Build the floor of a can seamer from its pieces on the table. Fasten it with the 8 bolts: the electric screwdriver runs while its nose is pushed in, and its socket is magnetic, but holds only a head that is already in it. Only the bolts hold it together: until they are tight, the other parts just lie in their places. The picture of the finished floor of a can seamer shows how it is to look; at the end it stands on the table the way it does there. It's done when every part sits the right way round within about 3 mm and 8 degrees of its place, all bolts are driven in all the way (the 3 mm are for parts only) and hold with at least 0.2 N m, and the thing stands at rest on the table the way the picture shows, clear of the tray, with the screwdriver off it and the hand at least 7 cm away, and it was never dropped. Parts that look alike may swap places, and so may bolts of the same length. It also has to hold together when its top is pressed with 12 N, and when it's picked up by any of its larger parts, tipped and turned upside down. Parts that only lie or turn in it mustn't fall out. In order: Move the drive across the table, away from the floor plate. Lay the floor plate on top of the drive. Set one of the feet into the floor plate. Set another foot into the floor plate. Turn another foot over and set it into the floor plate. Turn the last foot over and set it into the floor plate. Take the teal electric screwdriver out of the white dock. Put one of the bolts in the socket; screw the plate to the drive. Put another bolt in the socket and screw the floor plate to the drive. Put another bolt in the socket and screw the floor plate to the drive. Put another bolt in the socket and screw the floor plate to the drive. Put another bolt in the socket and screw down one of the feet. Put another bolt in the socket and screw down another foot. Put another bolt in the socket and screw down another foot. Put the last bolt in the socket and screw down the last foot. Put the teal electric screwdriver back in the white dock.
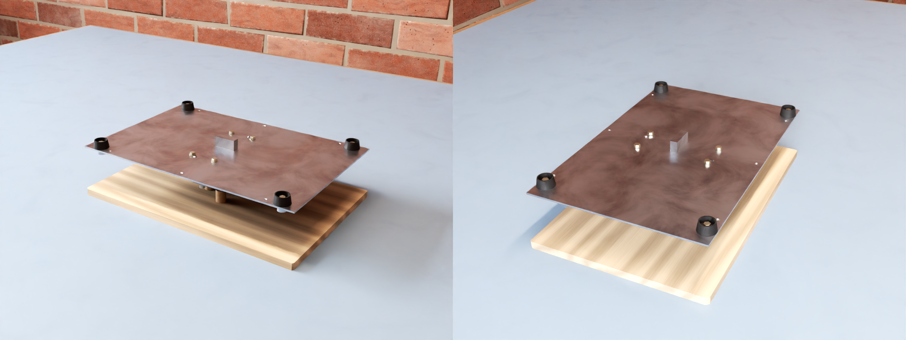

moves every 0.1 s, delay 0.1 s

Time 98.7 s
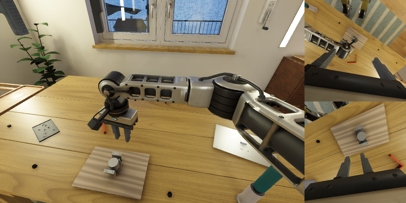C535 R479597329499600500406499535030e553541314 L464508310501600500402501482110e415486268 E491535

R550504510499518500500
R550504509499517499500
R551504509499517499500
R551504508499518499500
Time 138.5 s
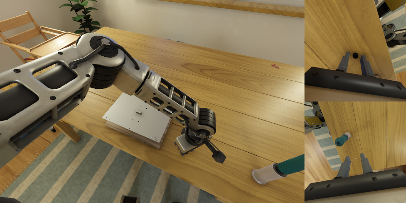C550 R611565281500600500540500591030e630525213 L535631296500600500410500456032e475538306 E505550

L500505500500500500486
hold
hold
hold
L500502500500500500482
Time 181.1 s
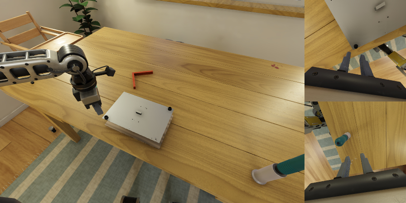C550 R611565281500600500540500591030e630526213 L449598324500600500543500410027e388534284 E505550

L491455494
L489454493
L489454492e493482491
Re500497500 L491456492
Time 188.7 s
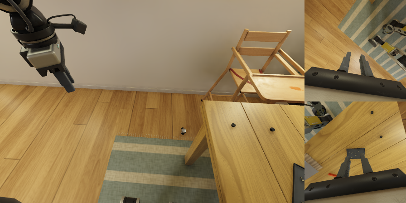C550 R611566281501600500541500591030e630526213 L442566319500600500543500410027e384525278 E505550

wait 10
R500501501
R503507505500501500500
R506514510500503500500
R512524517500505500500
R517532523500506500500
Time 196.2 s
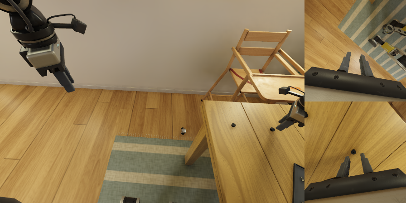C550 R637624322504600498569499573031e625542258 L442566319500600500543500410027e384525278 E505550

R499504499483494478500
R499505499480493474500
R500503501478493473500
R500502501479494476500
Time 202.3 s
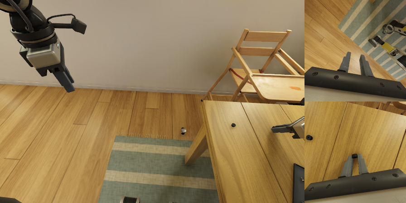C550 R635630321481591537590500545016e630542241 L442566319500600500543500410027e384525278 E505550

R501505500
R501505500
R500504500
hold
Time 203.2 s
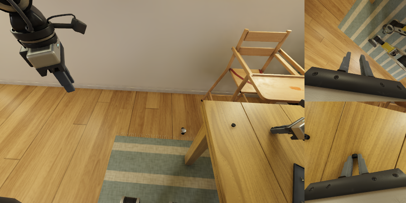C550 R636632321481591537590500545032e629544242 L442566319500600500543500410027e384525278 E505550

hold
hold
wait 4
Re499506496
hold
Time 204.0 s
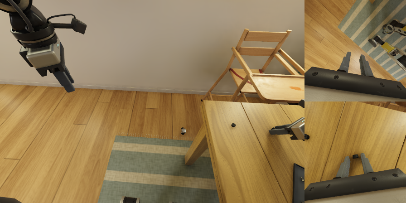C550 R636632321481591537590500545032e629545241 L442566319500600500543500410027e384525278 E505550

hold
hold
hold
R500497500
R500489500
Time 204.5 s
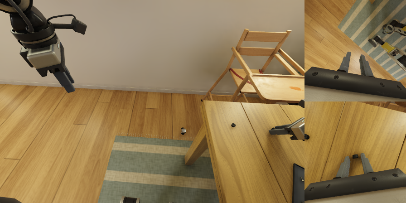C550 R636632321481591537590500545032e629545241 L442566319500600500543500410027e384525278 E505550

R499484500497500499500
R499488502489500495500
R499496503481500491500
R498500504474500488500
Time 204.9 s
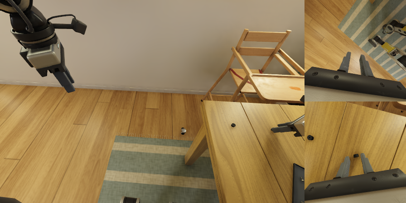C550 R635627321486595527590500545032e629544245 L442566319500600500543500410027e384525278 E505550

R498499504471500486500
R499497504470500485500
R499497503473500486500
R499497502479500489500
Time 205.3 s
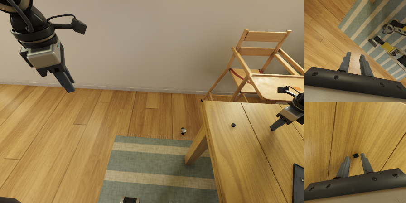C550 R635626323506599486590501544032e619548266 L442566319500600500543500410027e384525278 E505550

R499498501485500492500
hold
hold
hold
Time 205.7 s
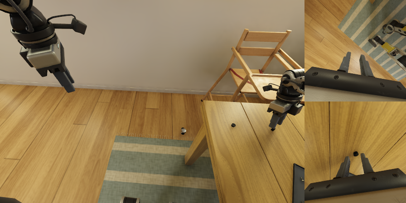C550 R634626323515594469590500544032e613549274 L442566319500600500543500410027e384525278 E505550

R500500500
hold
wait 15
R501505500499498500500
R501512501499496500500
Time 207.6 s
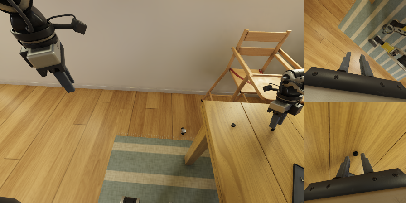C550 R634626323515594469590500544032e612550274 L442566319500600500543500410027e384525278 E505550

R500515501500496500500
R500512500500498500500
R501508500
R500506500
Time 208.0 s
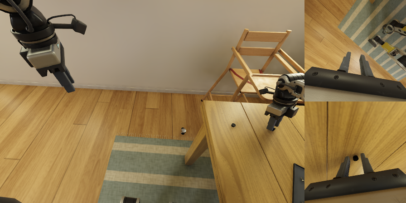C550 R635631323516594469588500548032e610552276 L442566319500600500543500410027e384525278 E505550

R500504500
R500502500500500500468
hold
hold
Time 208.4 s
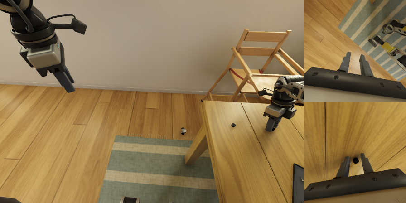C550 R635633323516594469588500548023e609553276 L442566319500600500543500410027e384525278 E505550

hold
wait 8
R499500501501500500500
R499499502506500502500
R499497502511500506500
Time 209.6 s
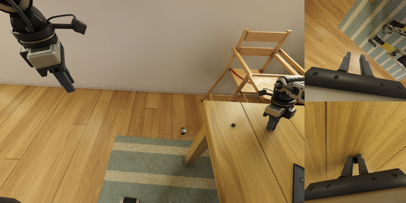C550 R635632324516595473588499548015e611552274 L442566319500600500543500410027e384525278 E505550

R498496502518501510500
R498495502525501512500
R499494500529501514500
R500493499530501516500
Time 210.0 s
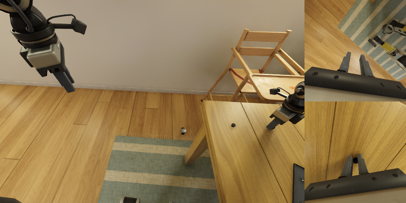C550 R634631325499600506588498547015e624549256 L442566319500600500543500410027e384525278 E505550

R500495499530501516500
R500496499530500515500
R502497498528500514500
R503497498525501513500
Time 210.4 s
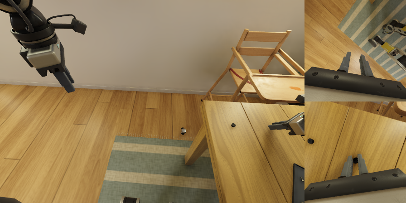C550 R634629324477586546589499546015e629546239 L442566319500600500543500410027e384525278 E505550

R503499498523501512500
R502500499523501512500
R502500499523501512500
R502499498520500510500
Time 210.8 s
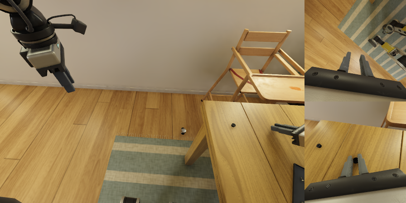C550 R635628323464560572589500545015e628553232 L442566319500600500543500410027e384525278 E505550

R502498498515500507500
hold
R500499500502500501500
R500500500
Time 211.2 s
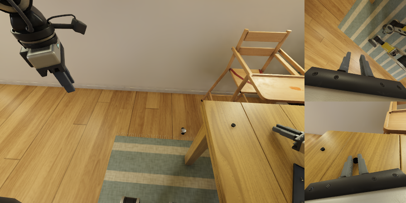C550 R635628323461547579589500545015e626558231 L442566319500600500543500410027e384525278 E505550

hold
hold
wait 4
R499503500
R499505500
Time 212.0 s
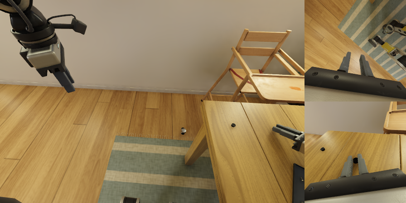C550 R635628323461547579589500545015e626558231 L442566319500600500543500410027e384525278 E505550

R500505499
R501504499
R500503500
hold
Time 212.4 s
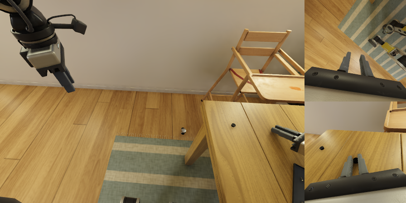C550 R635630322461547579589500545015e625560232 L442566319500600500543500410027e384525278 E505550

hold
R500500500500500500517
hold
hold
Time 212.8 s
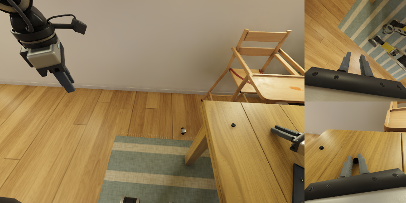C550 R635630323461547579589500545032e625560232 L442566319500600500543500410027e384525278 E505550

hold
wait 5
Re497507495
hold
hold
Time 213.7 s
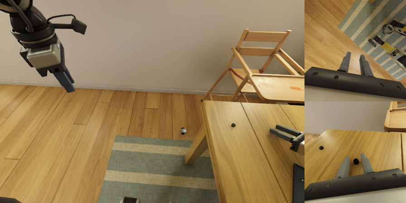C550 R635630323461547579589500545032e624562231 L442566319500600500543500410027e384525278 E505550

hold
R500500500
R500499500
R500492499
R500483499499500499500
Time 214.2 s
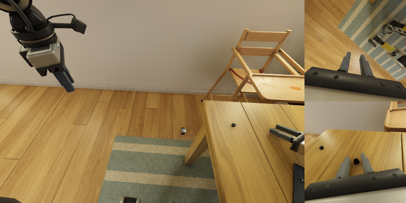C550 R635629322461547579589500545032e625560230 L442565319500600500543500410027e384525278 E505550

R500482498491500495500
R501486498481500491500
R501491497477500489500
R501494497477500489500
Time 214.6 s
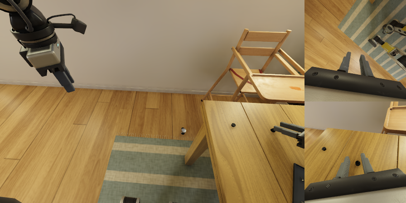C550 R635623322466564568589500545032e630545230 L442566319500600500543500410027e384525278 E505550

R501496497476500489500
R500497500476500489500
R500498502475500488500
R500501502474501487500
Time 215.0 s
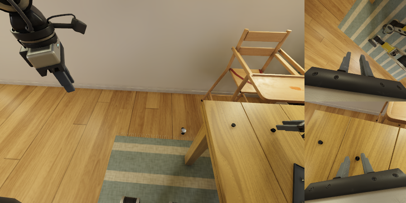C550 R635621321479589541589500545032e630543236 L442566319500600500543500410027e384525278 E505550

R502504502473501486500
R502506500476501488500
R501506498481500491500
R501505497488500494500
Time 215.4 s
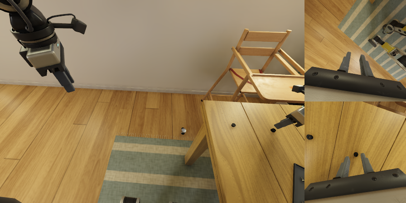C550 R636622321497600507590500544032e626549250 L442566319500600500543500410027e384525278 E505550

hold
hold
hold
hold
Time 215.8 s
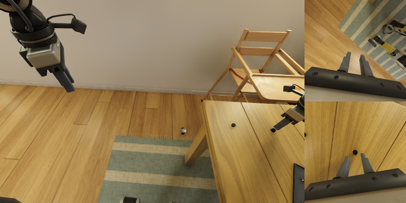C550 R636623321500600500590500544032e625549252 L442566319500600500543500410027e384525278 E505550

hold
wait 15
R500506500
R500512500
R500516500
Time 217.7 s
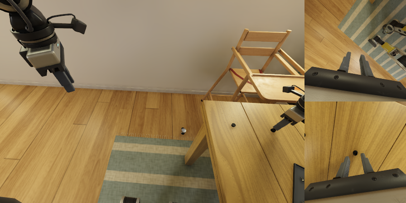C550 R636626321500600500590500544032e624550253 L442566319500600500543500410027e384525278 E505550

R501516501
R500514501
R500511500
R500508499
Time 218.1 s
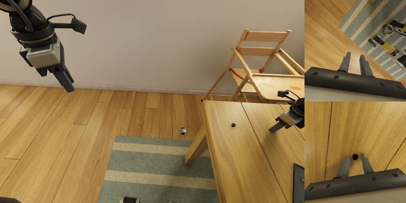C550 R636632321500600500590500544032e623553255 L442566319500600500543500410027e384525278 E505550

R500505500500500500486
R500503501
hold
hold
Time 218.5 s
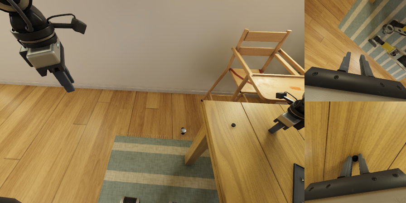C550 R636633321500600500590500544018e623554255 L442566319500600500543500410027e384525278 E505550

R500501500500500500482
hold
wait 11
R501494500
R501483500
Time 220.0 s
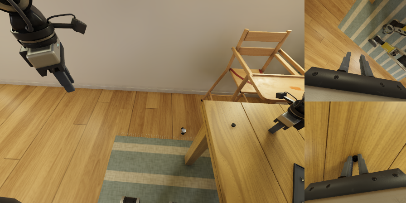C550 R636633321500600500590500544016e622554255 L442566319500600500543500410027e384525278 E505550

R501469500
R500460500
R500462501
R500471501
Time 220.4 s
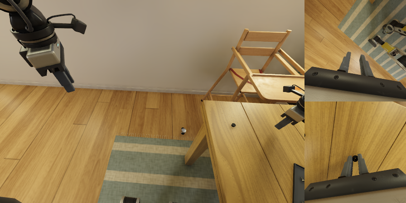C550 R636621321501600500590499544016e625549252 L442565319500600500543500410027e384525278 E505550

R500484500
R500494500
hold
hold
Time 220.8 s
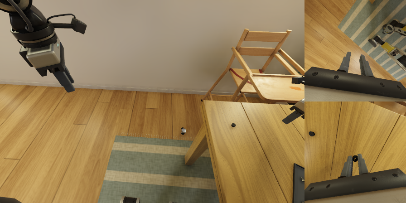C550 R636613321500600500590500544016e626546251 L442565319500600500543500410027e384525278 E505550

hold
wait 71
R497500498
R491498494
R483496487
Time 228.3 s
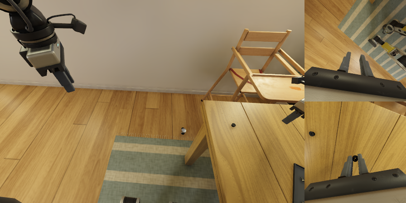C550 R635613321500600500590500544016e627545250 L442566319500600500543500410027e384525278 E505550

R474493478
R467492472
R463491471
R461491472499500501500
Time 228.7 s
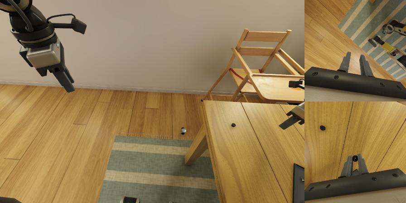C550 R623610311501600500590499544016e630540239 L442566319500600500543500410027e384525278 E505550

R462492472
R467494475
R475495482
R484497489
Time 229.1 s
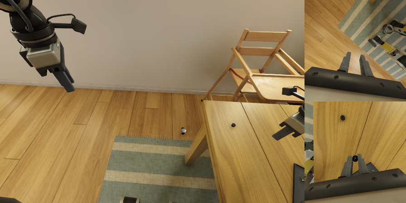C550 R608607300501600500590499544016e632536233 L442566319500600500543500410027e384525278 E505550

R493499495
hold
hold
hold
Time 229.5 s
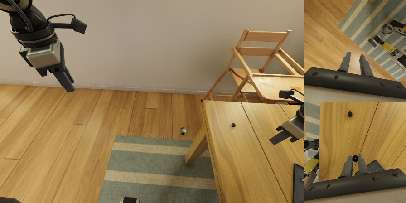C550 R605606298500600500590500544016e632535233 L442566319500600500543500410027e384525278 E505550

hold
B499500499
R502500498500501500500 L503500502500501500500 B493500490
R507499491500503500500 L509500505500503500500 B482500474
R513499480501505500500 L518499508500505500500 B470501457
R517500474501506500500 L524498509500506500500 B460502444
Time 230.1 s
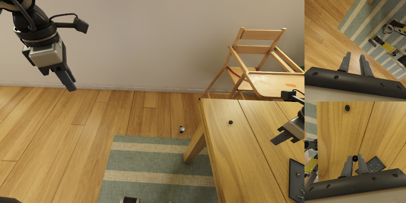C550 R608606295500600499591500542016e632532224 L445566320500600500541500409027e388525282 E506550

R516500475500506500500 L523499509501506500500 B455503436
R512499481500504500500 L518500507501505500500 B453503433
R507500488500503500500 L511500504 B455503435
R501500497500501500500 L502500501 B461502443
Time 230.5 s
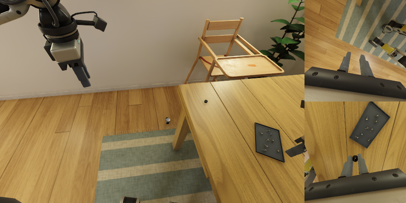C550 R614606286501600500594499535016e631524216 L453565324500600500533500406027e394525289 E505550

R495500507499498500500 L492501498500498500500 B470501455
R489500517499496500500 L484501496500496500500 B480501471
R485500524500494500500 L478501492500495500500 B492501488
R483500525500494500500 L476501490500494500500 B500500494
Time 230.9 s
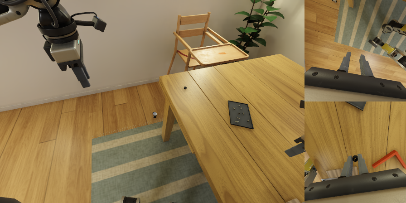C550 R611606290500600500593500538016e632530227 L449565323500600501537501407027e388525284 E505550

R488500518499496500500 L483501493499495499500 B502500490
R498501505500499500500 L497500498499499500500 B500500480
R505500493501501500500 L507499502500502500500 B499500471
R508500487501503500500 L512500506500503500500 B500500462
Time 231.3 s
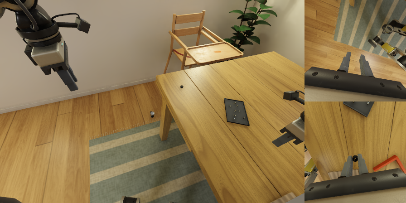C550 R607606295500600500591500542016e632532228 L445566320500600500541500409027e387526283 E505550

R509500486500504500500 L514500507500504500500 B500500455
R509500487499504500500 L513500507500504500500 B500500448
R508500487500503500500 L512500505500503500500 B500500442
R507500488500503500500 L511500505500503500500 B500500436
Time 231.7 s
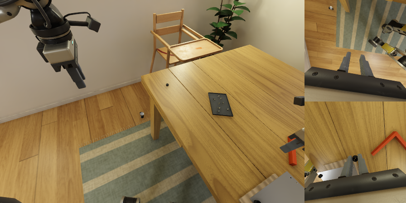C550 R611606290500600500593500537016e632528225 L449565323500600500536500407027e389526285 E505550

R507500489500503500500 L510500505500503500500 B500500431
R506500489500502500500 L510500504 B500500426
R505500491500502500500 L509500503501502500500 B500500423
R504500493500502500500 L507500503501502500500e505496504 B500499420
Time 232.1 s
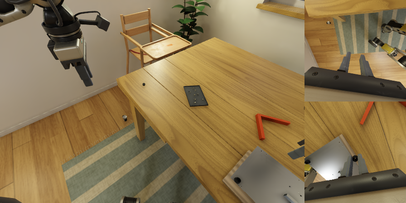C550 R614606285500600500594500534016e631523216 L454566325500600500533500405027e395526293 E505550

R503500494 L505500502500502500500 B500500419
R503500495500501500500 L504499502 B500500418
B500500418
R500500499 B501500418
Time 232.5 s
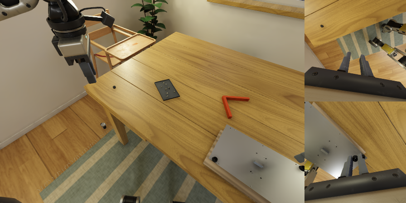C550 R615605282500600500595500532016e631521214 L457564326500600500530500405027e397523294 E505550

B501500420
R499500502 L498500499 B500500423
R497500504500499500500 L496500498 B500500427
R497500506 L494500497500499500500 B500500432
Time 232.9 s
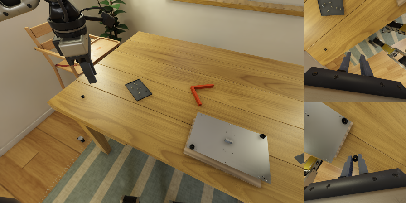C550 R615605283500600500595500532016e631521215 L456564326500600500530500405027e396523293 E505550

R496500508500498500500 L493500497500498500500 B500500437
R495500509500498500500 L492500497500497500500 B500500443
R495500509500498500500 L492500496500497500500 B500500449
R494500510500497500500 L490500496500497500500 B500500456
